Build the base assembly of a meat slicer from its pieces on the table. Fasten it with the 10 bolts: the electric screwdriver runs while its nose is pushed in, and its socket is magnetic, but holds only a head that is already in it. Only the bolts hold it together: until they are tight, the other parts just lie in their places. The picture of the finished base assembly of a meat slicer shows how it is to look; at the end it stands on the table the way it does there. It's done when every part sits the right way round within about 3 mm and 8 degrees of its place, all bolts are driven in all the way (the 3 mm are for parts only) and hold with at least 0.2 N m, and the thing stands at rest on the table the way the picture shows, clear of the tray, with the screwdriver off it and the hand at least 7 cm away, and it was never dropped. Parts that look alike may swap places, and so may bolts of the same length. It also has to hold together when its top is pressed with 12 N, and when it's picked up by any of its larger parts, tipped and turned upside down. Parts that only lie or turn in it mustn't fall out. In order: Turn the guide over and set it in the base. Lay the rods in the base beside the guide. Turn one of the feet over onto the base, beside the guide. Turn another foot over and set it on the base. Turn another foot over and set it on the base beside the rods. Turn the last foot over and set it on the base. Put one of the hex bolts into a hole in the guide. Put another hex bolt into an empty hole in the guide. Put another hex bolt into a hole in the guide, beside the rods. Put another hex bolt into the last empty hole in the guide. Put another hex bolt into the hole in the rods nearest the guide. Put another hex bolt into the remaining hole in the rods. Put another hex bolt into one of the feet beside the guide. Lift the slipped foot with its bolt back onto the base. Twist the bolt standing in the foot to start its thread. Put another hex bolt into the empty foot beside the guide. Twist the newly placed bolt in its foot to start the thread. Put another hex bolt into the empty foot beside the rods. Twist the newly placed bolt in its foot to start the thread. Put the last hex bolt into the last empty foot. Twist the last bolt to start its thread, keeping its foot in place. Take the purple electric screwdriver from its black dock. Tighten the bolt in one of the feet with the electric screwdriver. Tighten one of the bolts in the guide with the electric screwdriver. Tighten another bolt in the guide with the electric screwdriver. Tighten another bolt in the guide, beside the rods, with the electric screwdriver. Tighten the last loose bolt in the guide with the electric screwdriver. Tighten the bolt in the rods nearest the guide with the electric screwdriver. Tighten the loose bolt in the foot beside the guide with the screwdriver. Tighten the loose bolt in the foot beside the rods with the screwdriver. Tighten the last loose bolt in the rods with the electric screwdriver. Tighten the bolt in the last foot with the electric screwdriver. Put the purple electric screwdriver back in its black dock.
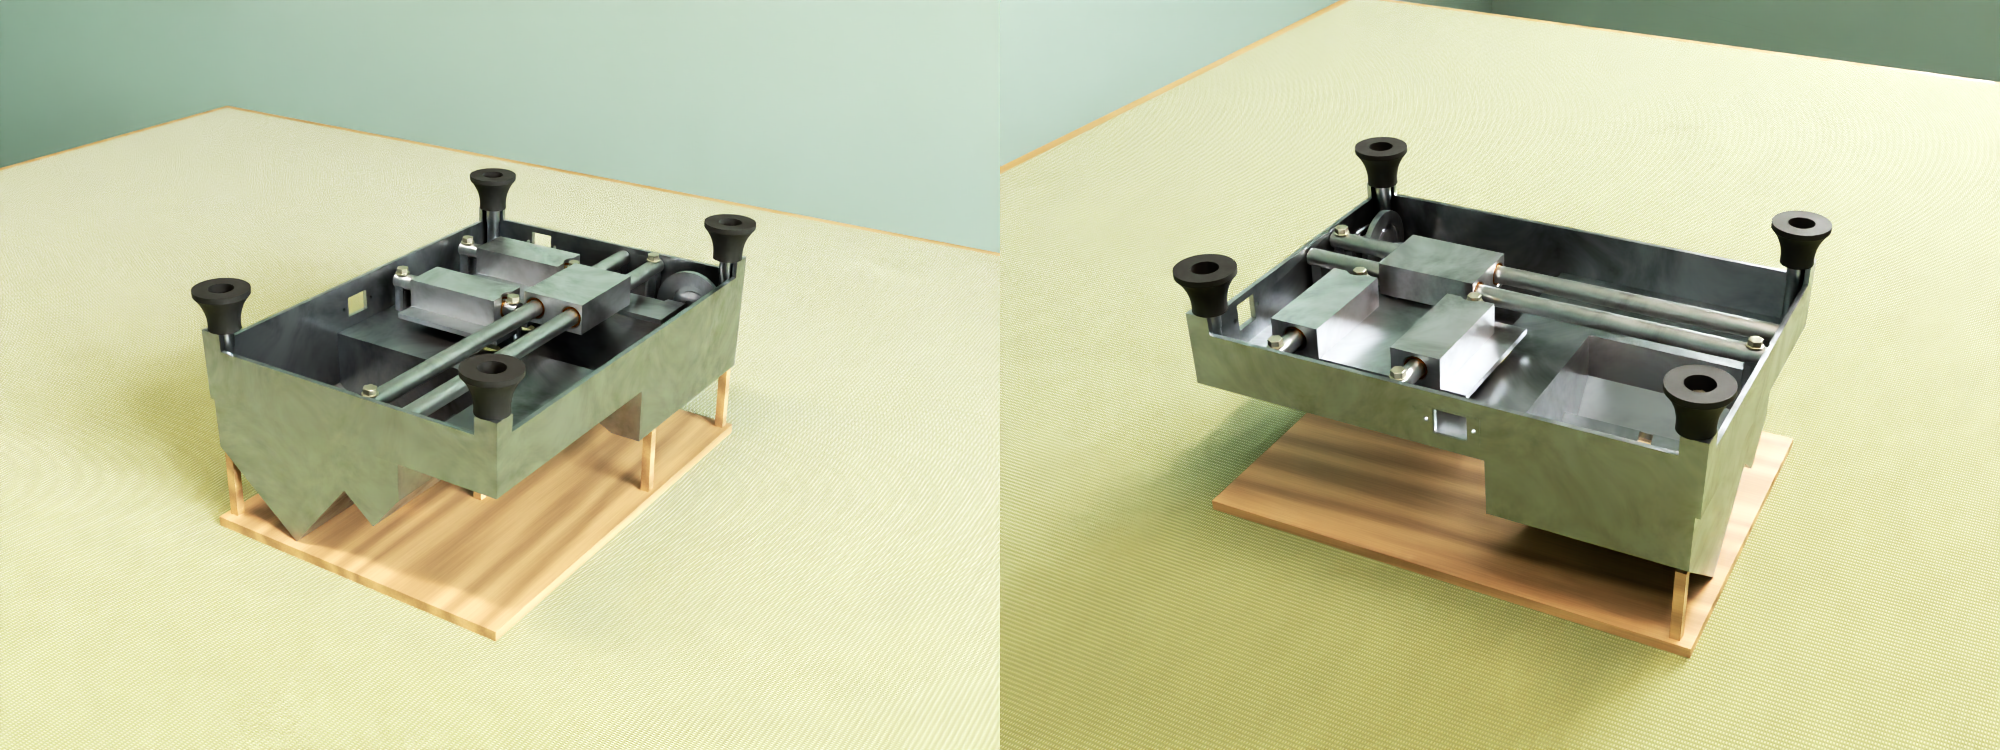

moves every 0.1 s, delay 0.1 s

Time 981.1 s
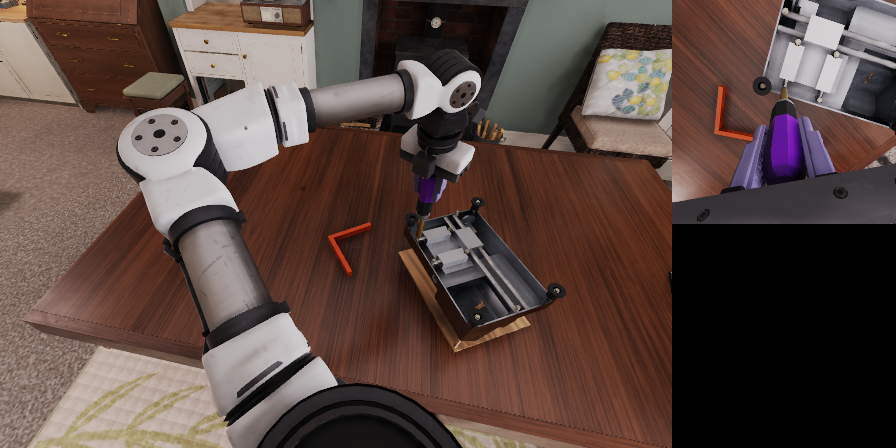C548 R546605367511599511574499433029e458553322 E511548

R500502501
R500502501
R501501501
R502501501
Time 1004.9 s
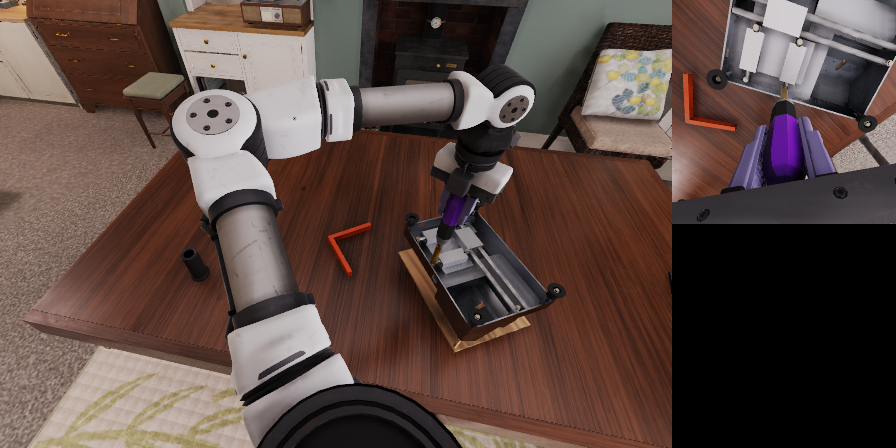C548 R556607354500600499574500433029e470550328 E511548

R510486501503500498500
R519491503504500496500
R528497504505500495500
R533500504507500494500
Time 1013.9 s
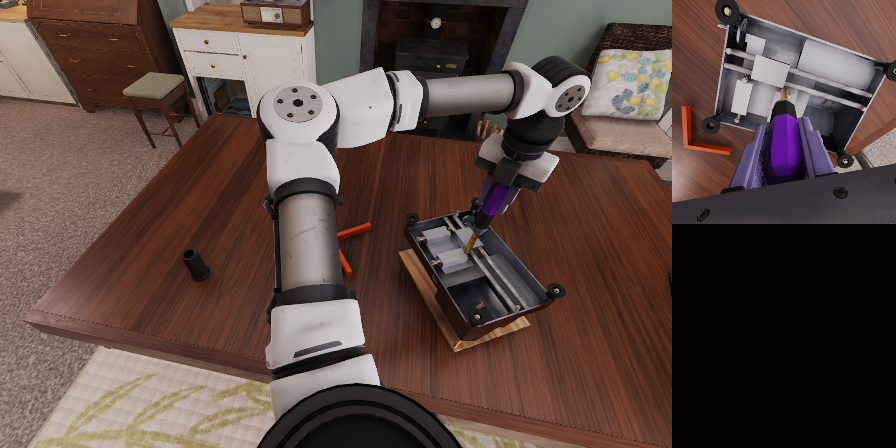C548 R577607361500600500575500433029e490551335 E511548

hold
hold
R500505501
hold
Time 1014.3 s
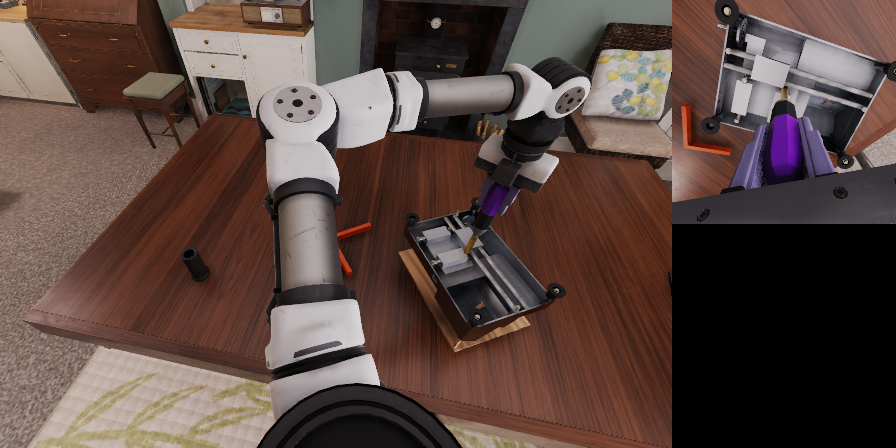C548 R577608361500600500575500433029e490551335 E511548

hold
hold
R499505501
hold
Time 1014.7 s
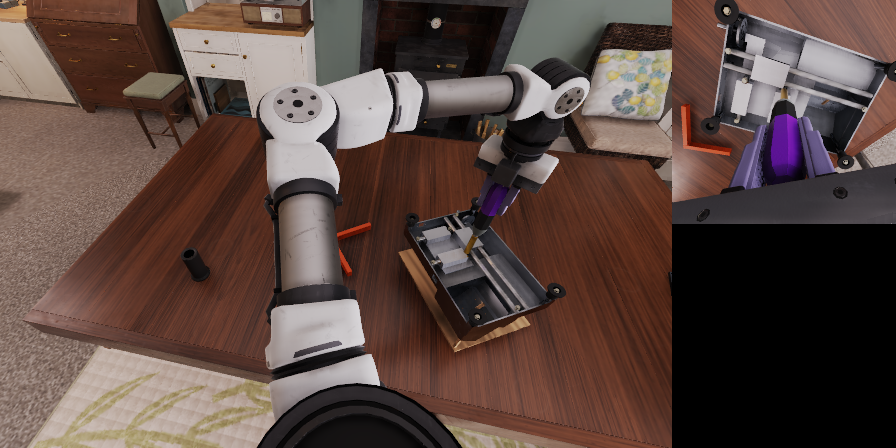C548 R577608361500600500575500433029e490551335 E511548

hold
R500505501500500500500
hold
hold
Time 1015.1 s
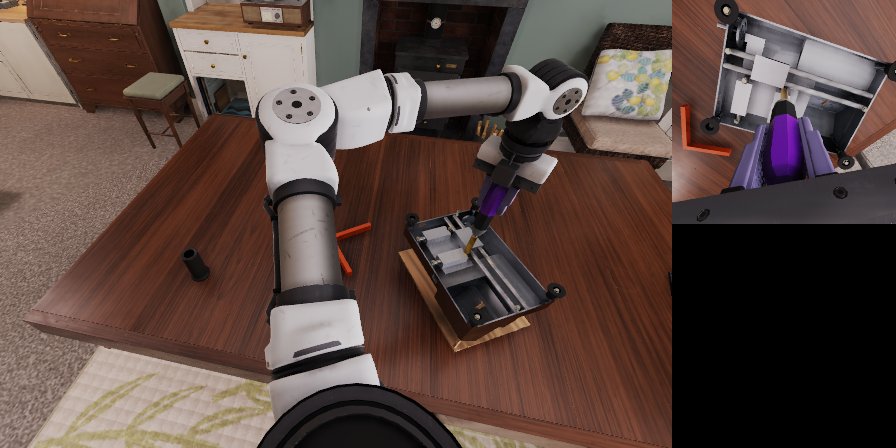C548 R577608361500600500575500433029e490551335 E511548

R500505500
hold
hold
hold
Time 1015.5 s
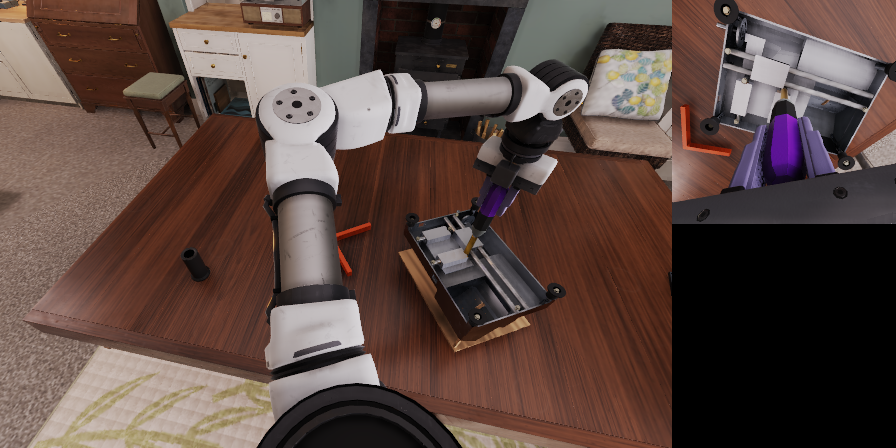C548 R577608361500600500575500433029e490551335 E511548

hold
R500505501
hold
hold
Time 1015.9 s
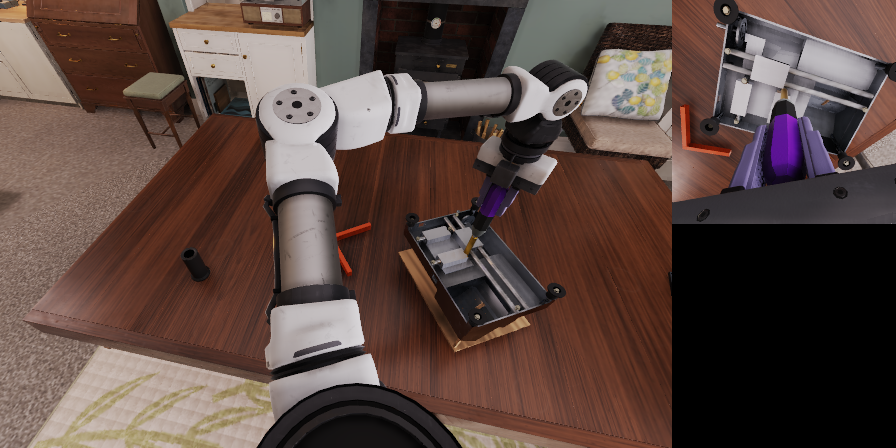C548 R577609361500600500575500433029e490552335 E511548

hold
hold
R500505500
R500504500
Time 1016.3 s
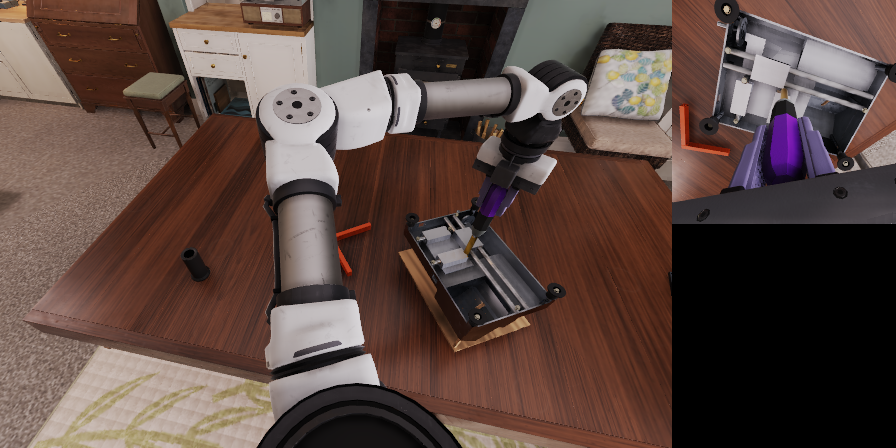C548 R577609361500600500575500434029e490552335 E511548

hold
hold
hold
hold
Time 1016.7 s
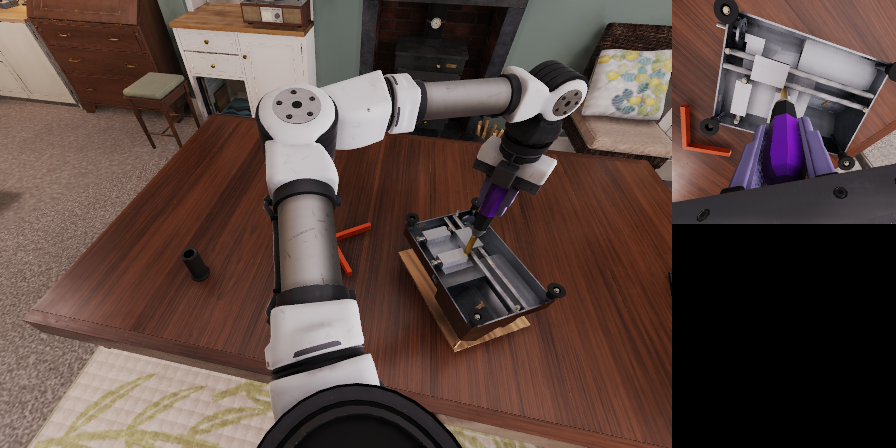C548 R577609361500600500575500433029e490551335 E511548

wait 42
R500503501
R500501501
R500497501
R500492501
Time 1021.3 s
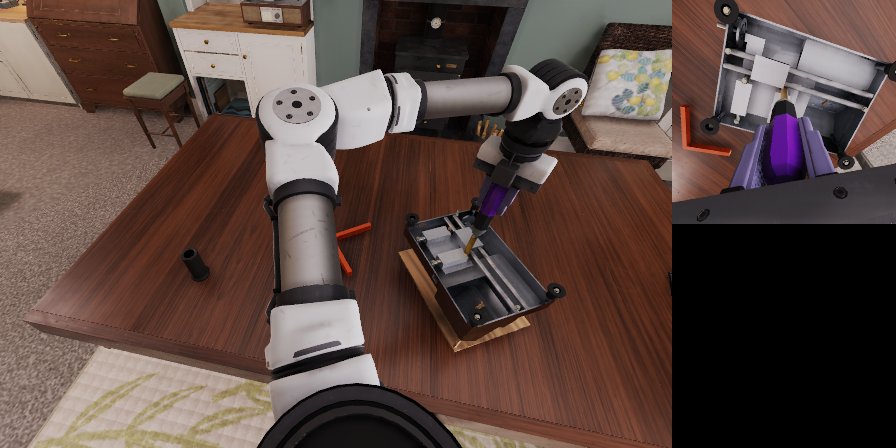C548 R577608361500600500575500433029e490551335 E511548

R499489501
R497484503502500499500
R492487510504500497500
R487493518505500496500
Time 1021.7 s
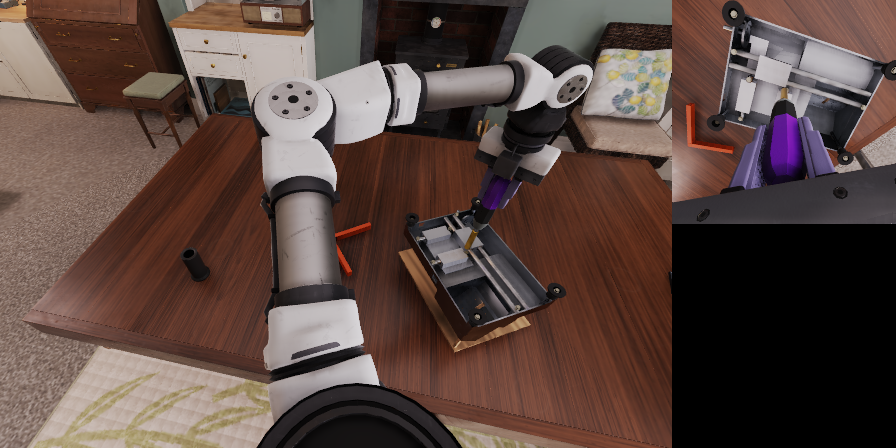C548 R575603363502600502575500433029e488549333 E511548

R482498523505500495500
R481500524506500494500
R485501518505500495500
R491500511503500497500
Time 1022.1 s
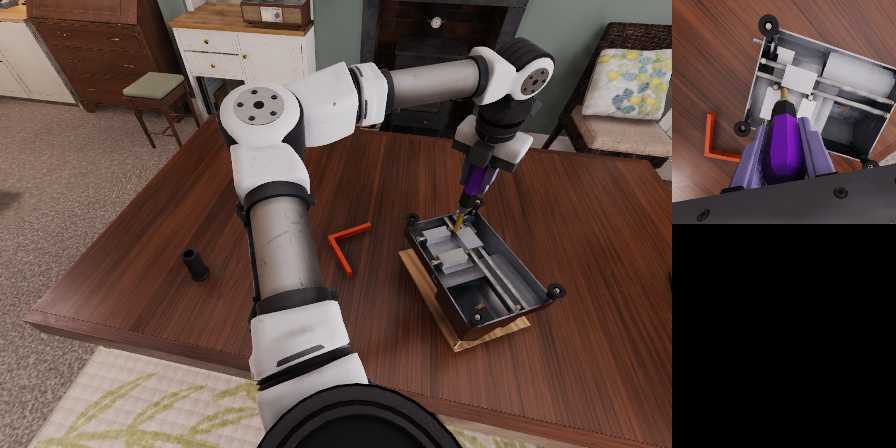C548 R568603372510599510574499433029e479551331 E511548

R496499505
R499499501501500500500
hold
hold
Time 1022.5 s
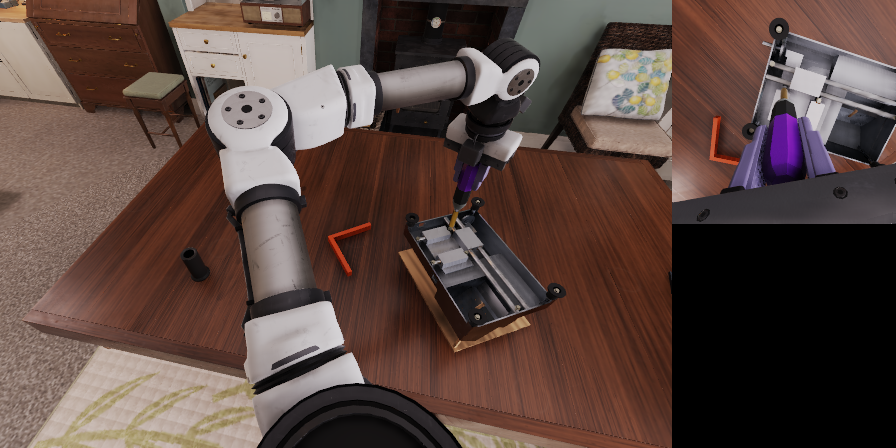C548 R567603373510599512574500433029e477551331 E511548

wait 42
R499501500
R500503500
R500505500
R500505500
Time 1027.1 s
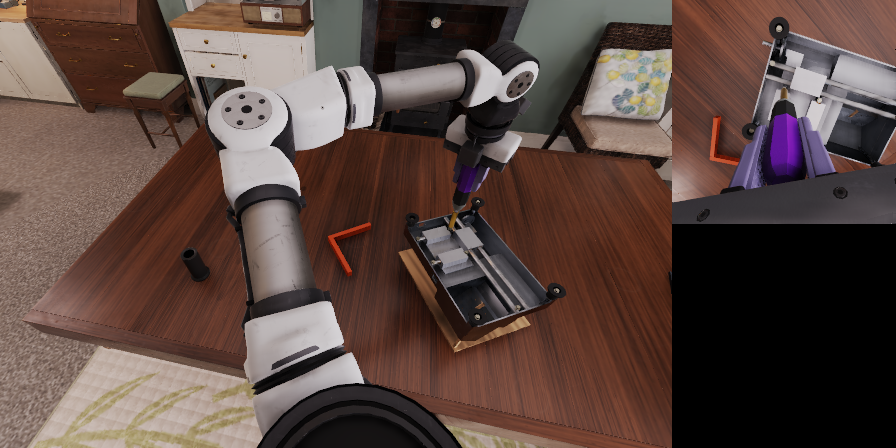C548 R567604373510599512574500433029e477551331 E511548

R499504500
R500503500
hold
R501502501
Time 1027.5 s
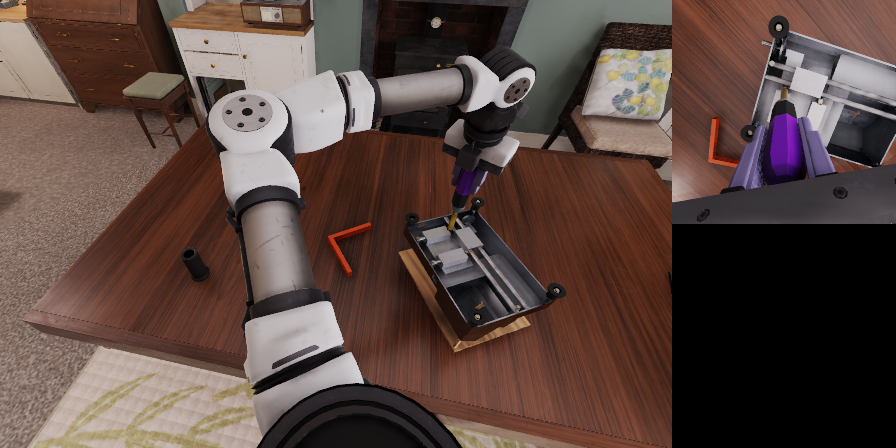C548 R567606373511599512575500433029e477552332 E511548

R502501502
R502502503
R502502503500500500500
R503501504499500501500
